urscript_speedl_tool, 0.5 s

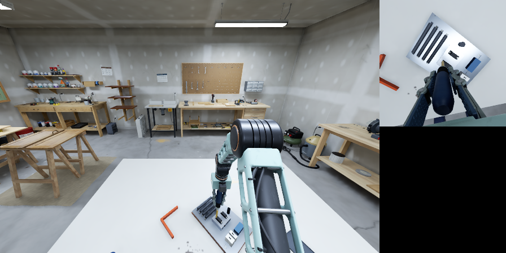R 164 666 512, 0 100 0, 100 0 0, 29. Base. Camera 851, 0 37 93, 100 0 0

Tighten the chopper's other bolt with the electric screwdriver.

speedl(in_tool([0.000, 0.000, 0.000, 0.00, 0.00, 0.00]), a=5)
rq_move(227)
set_base([0.000, 0.000, 0.000])
